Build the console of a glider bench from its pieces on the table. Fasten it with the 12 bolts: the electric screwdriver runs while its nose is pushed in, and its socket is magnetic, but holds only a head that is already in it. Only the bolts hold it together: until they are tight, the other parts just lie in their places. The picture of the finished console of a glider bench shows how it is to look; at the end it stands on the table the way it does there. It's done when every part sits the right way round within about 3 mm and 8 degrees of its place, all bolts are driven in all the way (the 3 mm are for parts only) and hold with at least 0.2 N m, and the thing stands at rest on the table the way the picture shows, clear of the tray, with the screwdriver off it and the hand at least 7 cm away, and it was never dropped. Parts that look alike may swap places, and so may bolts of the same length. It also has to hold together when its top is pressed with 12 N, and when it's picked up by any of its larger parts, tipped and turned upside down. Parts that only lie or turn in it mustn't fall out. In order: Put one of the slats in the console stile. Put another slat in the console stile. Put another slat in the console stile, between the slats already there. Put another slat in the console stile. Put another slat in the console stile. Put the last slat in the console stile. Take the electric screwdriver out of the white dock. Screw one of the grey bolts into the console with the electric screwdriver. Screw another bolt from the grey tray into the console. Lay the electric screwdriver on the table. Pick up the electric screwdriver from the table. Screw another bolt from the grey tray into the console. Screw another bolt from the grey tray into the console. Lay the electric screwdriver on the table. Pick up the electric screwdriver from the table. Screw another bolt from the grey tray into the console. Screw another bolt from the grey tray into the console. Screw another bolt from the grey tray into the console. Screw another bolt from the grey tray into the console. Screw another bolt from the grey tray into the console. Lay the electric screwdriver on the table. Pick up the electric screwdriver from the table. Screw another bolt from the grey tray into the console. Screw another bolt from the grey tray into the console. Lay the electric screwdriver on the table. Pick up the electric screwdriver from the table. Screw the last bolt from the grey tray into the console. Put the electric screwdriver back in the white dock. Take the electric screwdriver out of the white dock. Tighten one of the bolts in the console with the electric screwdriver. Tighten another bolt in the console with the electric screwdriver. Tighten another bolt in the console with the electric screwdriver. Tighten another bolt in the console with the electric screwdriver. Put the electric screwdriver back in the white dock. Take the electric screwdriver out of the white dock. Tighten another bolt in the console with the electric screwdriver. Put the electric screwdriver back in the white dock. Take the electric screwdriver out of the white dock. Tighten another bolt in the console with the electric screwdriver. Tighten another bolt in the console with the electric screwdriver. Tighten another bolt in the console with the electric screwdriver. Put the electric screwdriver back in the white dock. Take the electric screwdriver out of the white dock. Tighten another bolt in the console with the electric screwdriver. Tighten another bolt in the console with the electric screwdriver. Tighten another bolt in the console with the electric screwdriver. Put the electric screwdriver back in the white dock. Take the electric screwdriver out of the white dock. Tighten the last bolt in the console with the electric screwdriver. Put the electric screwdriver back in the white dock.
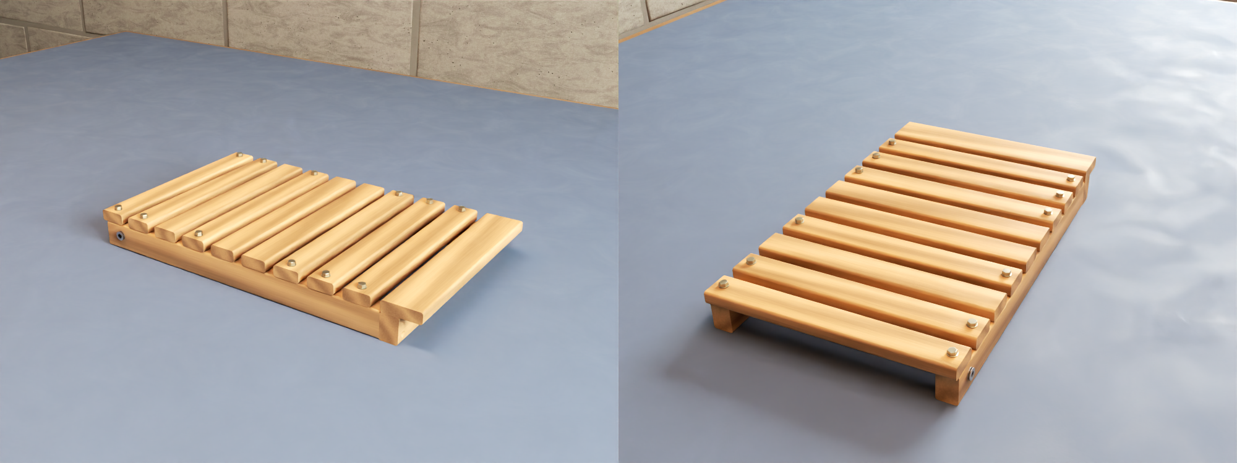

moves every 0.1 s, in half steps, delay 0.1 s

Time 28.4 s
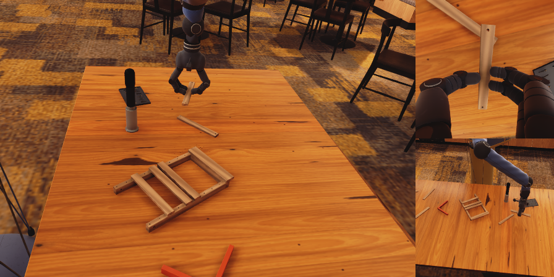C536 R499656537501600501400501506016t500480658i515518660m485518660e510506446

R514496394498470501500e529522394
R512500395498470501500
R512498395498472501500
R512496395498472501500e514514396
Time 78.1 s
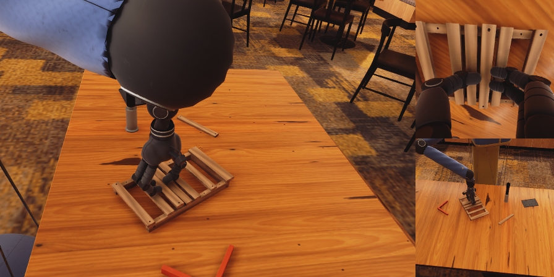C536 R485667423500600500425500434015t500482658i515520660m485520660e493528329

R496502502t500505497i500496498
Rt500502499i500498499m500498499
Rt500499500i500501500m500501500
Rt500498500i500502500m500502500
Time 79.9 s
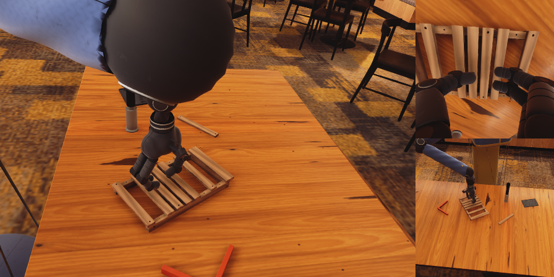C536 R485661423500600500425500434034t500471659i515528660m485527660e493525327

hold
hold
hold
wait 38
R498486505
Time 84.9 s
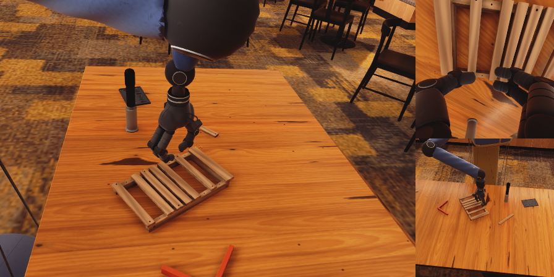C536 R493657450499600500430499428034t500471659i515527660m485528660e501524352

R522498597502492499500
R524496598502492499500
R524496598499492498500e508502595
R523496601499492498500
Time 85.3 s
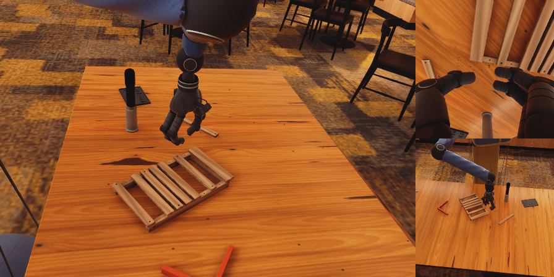C536 R499657472499600500435499424034t500471659i515527660m485528660e505525372

R523496601501492497500
R523498599502492499500
R524500598502492499500
R523510590501494497500
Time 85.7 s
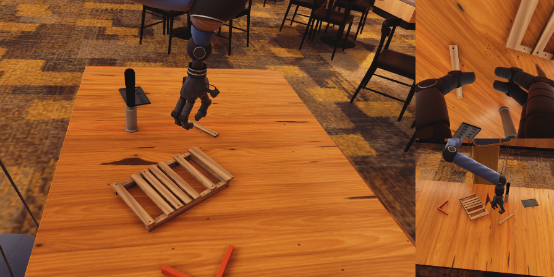C536 R505657494499600500440499420034t500471659i515527660m485528660e505526394

R521522580
R514524564e487516566
R509518542
R504508520
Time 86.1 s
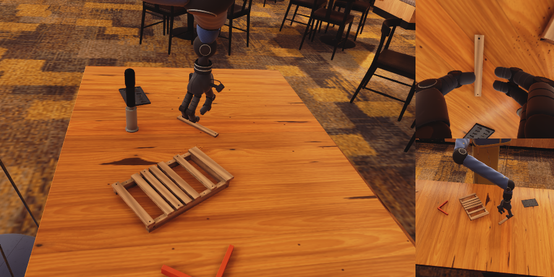C536 R509662511500600499442499419034t500471659i515527660m485528660e501529414

hold
hold
hold
R496498502
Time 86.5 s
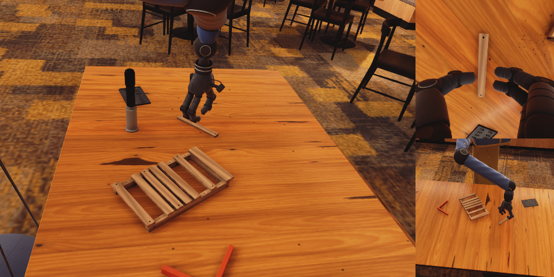C536 R510663512500600500441500419034t500471659i515527660m485528660e501529415

hold
hold
hold
hold
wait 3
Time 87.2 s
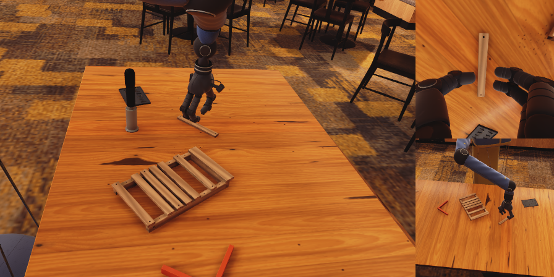C536 R510663512500600500441500419034t500471659i515527660m485528660e501529414

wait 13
R497504503500498500500
R497520508
R496536510t500501500i500499500m500499500
R496544510
R494542507
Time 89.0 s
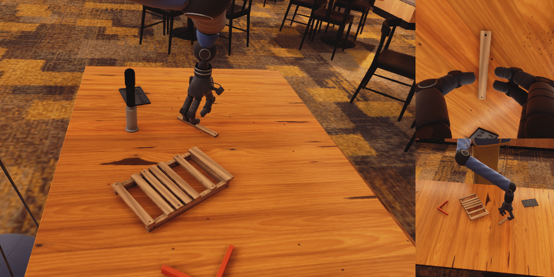C536 R510667513500600500442500418034t500471659i515527660m485528660e500532417

R497530503t500503499i500498499m500498499
R498518501t500505498i500497499m500496498
R497508499t500506497i500496498m500495498
Rt500505498i500496499
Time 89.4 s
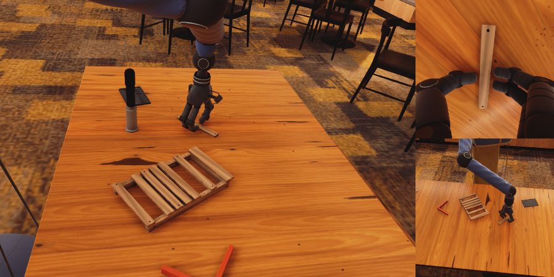C536 R509675514500600500442500418029t500474658i515525659m485526660e499537419

R498496501
Rt500497503i500501502m500502502
hold
Rt500498502i500500501m500500501
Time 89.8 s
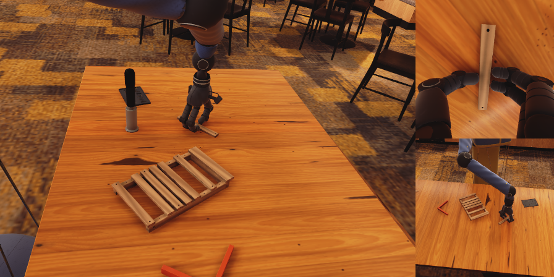C536 R509675514500600500442500418024t500477658i515523659m485523659e499537419

Rt500501500
R498498501t500504498i500497499m500497499
Rt500505497i500495498m500496498
Rt500505497m500495498
Rt500504499i500496499
hold
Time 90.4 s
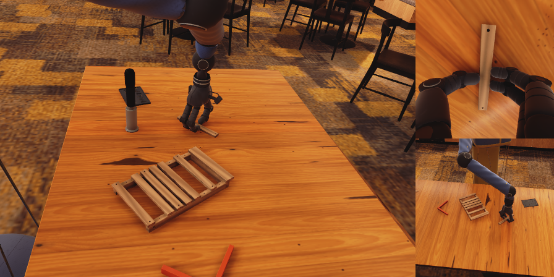C536 R509675514500600500442500418017t500480656i515520659m485520658e499537419

Rt500503500m500498500
Rt500504499i500497499m500497500
Ri500496499
Rt500504498m500496499
Rt500505498
Ri500496499
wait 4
R498498501
R498482501
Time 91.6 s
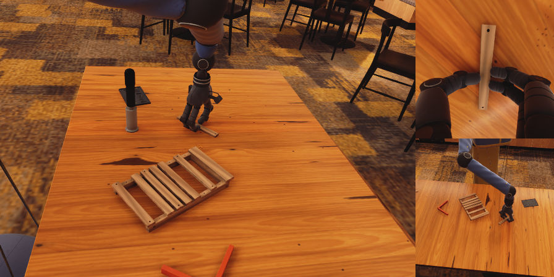C536 R509675514500600500442500418016t500481658i515519659m485519659e499537419

R497460499
R495430493t500506497i500495498
R491414484
R484426457500504500500
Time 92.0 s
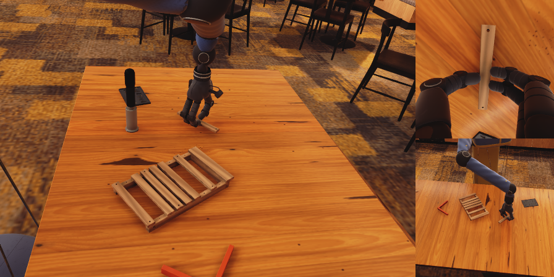C536 R509667514500600500442500418016t500481658i515519660m485519659e500533416

R473456427499506503500m500495499
R470480409499506503500e514486416
R467494403499506503500
R465500402498508501500
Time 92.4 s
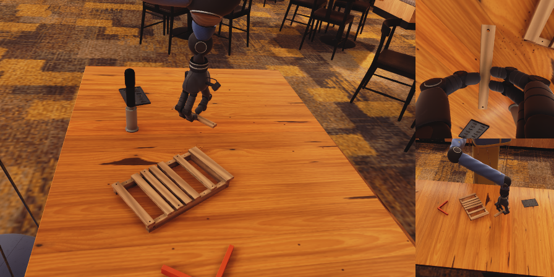C536 R505656500500600501439501421016t500481658i515519660m485519660e504526400

R463500403498508501500
R465498406498508501500
R466498406499506503500
R466498404499506503500e494496409
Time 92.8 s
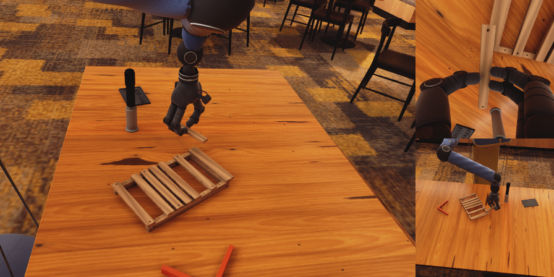C536 R498656478501600500435501424016t500481658i515519660m485519660e505526380

R467498403500508500500
R467498403500508500500i500495499
R465498402498506501500
R466498404498506501500
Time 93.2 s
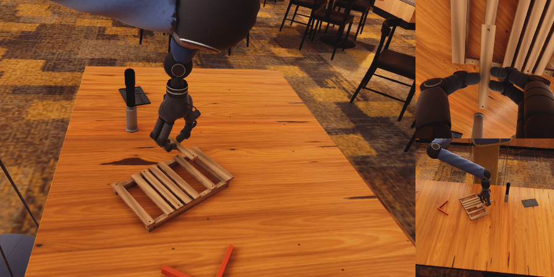C536 R490657454501600501430501428016t500481658i515519660m485519660e502525354

R466498404498508501500e476494408
R466498404499508503500
R466498406499506503500
R468508409498504501500i500496498
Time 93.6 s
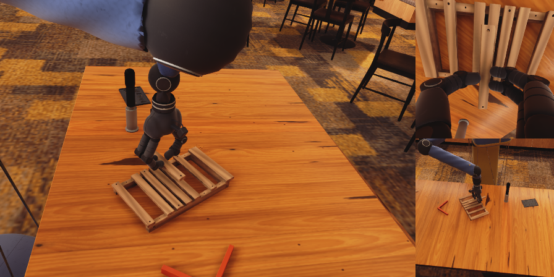C536 R483657432500600500426500432016t500481658i515519660m485519660e496524333

R473514420
R480516443
R485510465
R491504484
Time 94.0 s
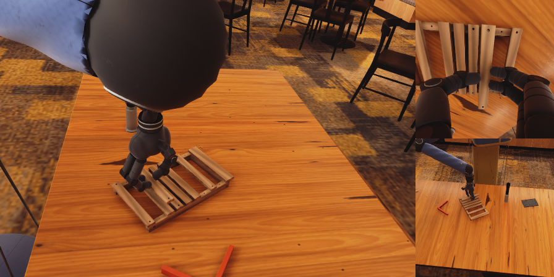C536 R478660418500600500426500433016t500481658i515519660m485519660e491525323

Rt500505497
hold
hold
hold
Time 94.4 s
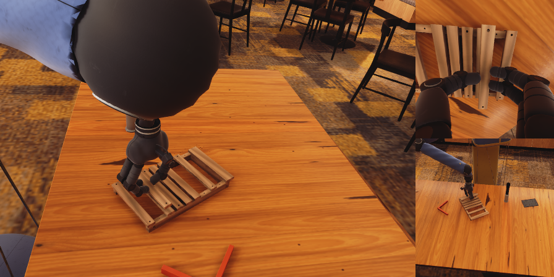C536 R477660415500600500426500433016t500481658i515519660m485519660e490525321

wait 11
Rm500495497
hold
hold
hold
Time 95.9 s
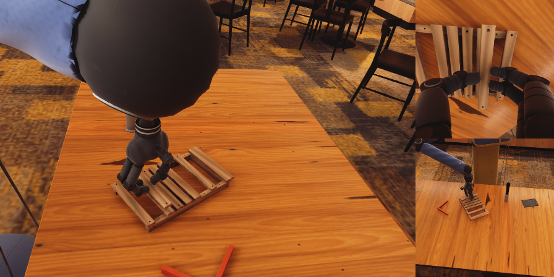C536 R477660415500600500426500433016t500481658i515519660m485519660e490525321

hold
Rt500506497
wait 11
R496498500
R491504493502502499500
R484512487
R480516484500500500500
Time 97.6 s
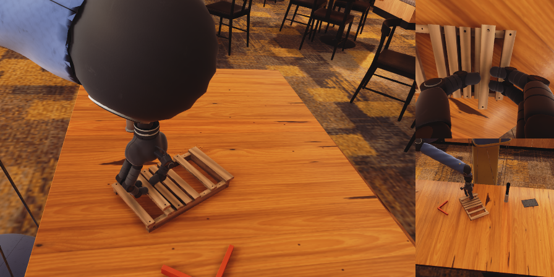C536 R476662414500600500425500434016t500481658i515519660m485519660e489525320

R481518486
R489518494
R495514498
R497506499
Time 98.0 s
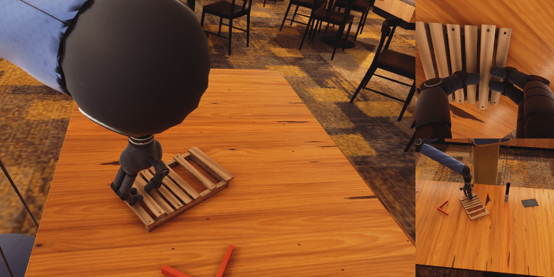C536 R474666412500600500425500434016t500481658i515519660m485519660e488528318

hold
hold
R496498502
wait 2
R498498501
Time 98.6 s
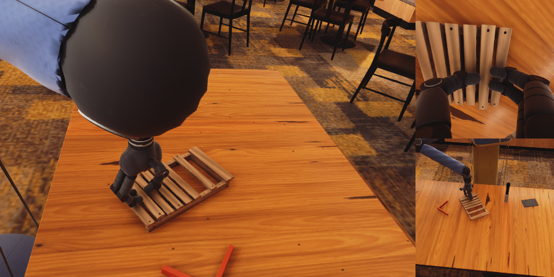C536 R473667412500600500425500434016t500481658i515519660m485519660e488528318

R498502501
R498504501
hold
Rt500503499i500498499m500498499
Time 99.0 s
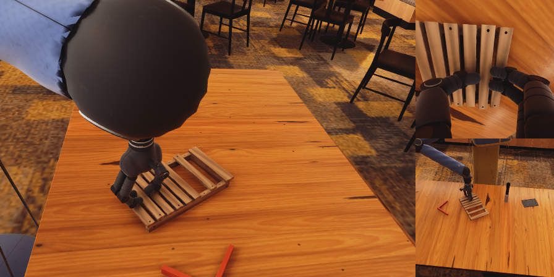C536 R474668412500600500425500434016t500481658i515519660m485519660e488529319

Rt500500499i500499500m500499500
Rt500498500i500502500m500502500
Rt500497500i500503500m500503500
Rt500497500i500504500m500504500
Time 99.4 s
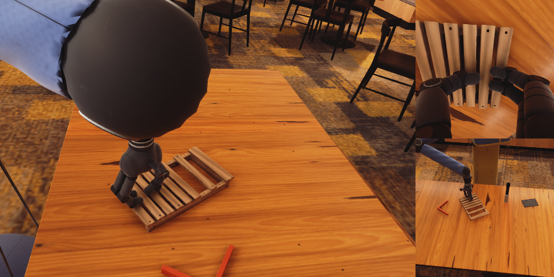C536 R474668412500600500425500434017t500480658i515519660m485519660e488529319

Rm500502500
Rm500501500
Rt500499501
Rt500499501
R498496501
R498490501t500497500i500502500m500503500
R498480501
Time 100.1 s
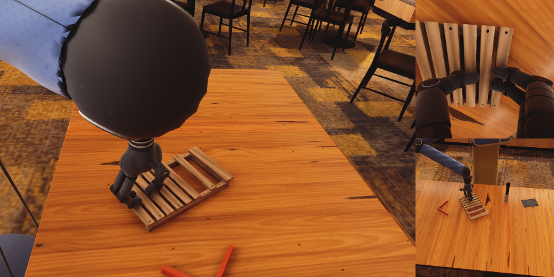C536 R474668412500600500425500434023t500476659i515522660m485522660e488529319

R496472502t500495500i500505500m500505500
R496468502
R498472501
R498484501
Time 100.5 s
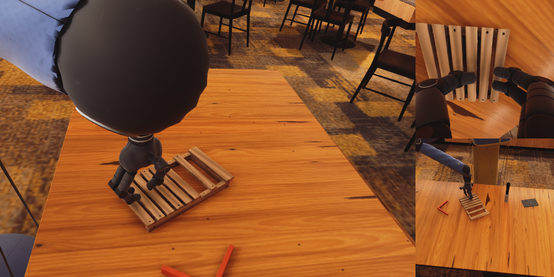C536 R474662412500600500425500434033t500472659i515527661m485527660e487526317

hold
hold
hold
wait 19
R498490496
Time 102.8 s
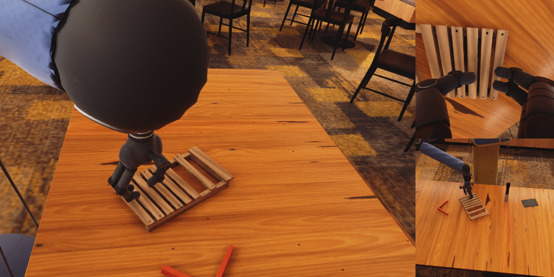C536 R474661412500600500425500434034t500471659i515528661m485527660e488526317

R500474489
R501468467e479476457
R504482433
R508494407
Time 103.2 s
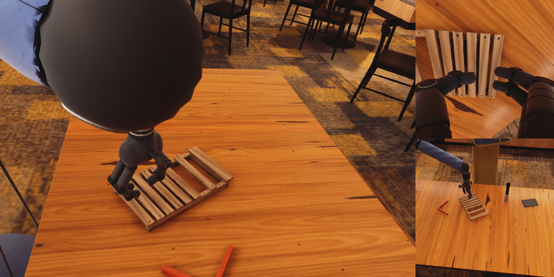C536 R474657407500600500425500434034t500471659i515528661m485527660e483522308

R509498394500502500500
R511498393e424476404
R513496397
R511496398
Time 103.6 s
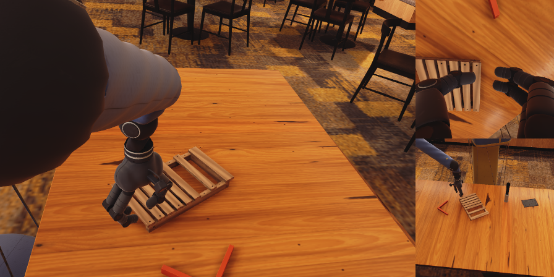C536 R477657386500600501425500434034t500471659i515528661m485527660e471519291

R510498396500502500500
R510496396
R511498393
R512498395
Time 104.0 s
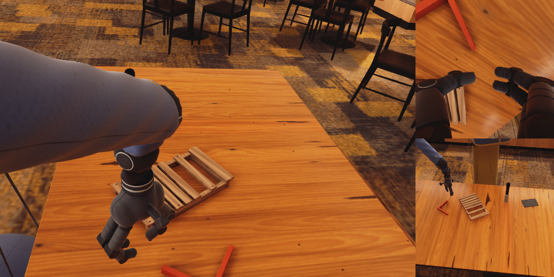C536 R480657363500600501424500435034t500471659i515528661m485527660e453514274

R511498398499502498500
R510498396
R510496396e427486457
R510494396
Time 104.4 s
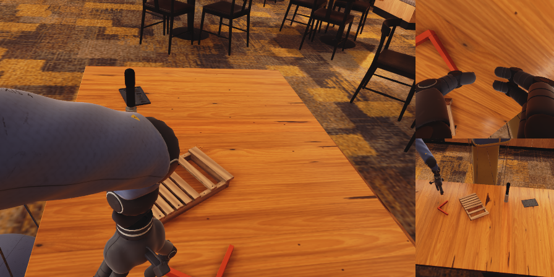C536 R483657340500600501424500435034t500471659i515528661m485527660e436509262

R510494396500502500500e437490468
R510496396
R511498393e447492477
R511496393497502499500
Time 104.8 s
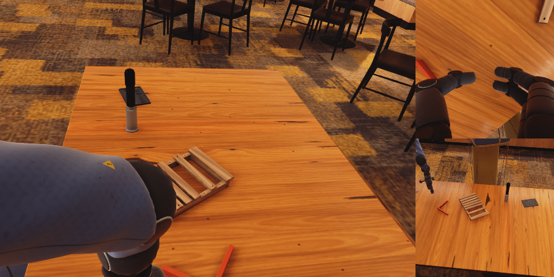C536 R486656313500600501423501436034t500471659i515528661m485527660e418506254

R510496396e461492484
R511496398
R512498395
R511500393499502498500e479498492
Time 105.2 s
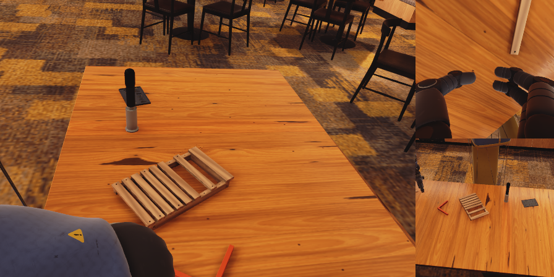C536 R488656293500600501423500436034t500471659i515528661m485527660e412504251

R512500395
R512508399
R507522410e512508503
R509524429
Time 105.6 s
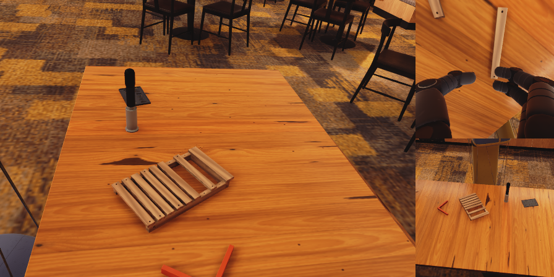C536 R491659267500600501422501437034t500471659i515528661m485527660e408503250

R506520452
R500510474
R498500490
hold
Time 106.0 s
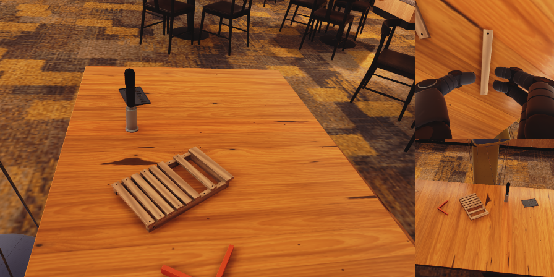C536 R493663258500600501422501437034t500471659i515528661m485527660e410503251

hold
hold
R498498501
hold
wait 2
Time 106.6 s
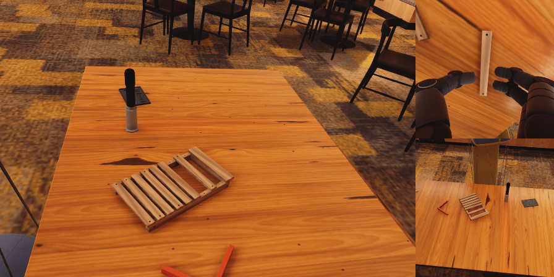C536 R493663257501600500422501437034t500471659i515528661m485527660e410503251

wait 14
R499506503
R497524503
R497538503t500501500i500499500m500499500
R497542503
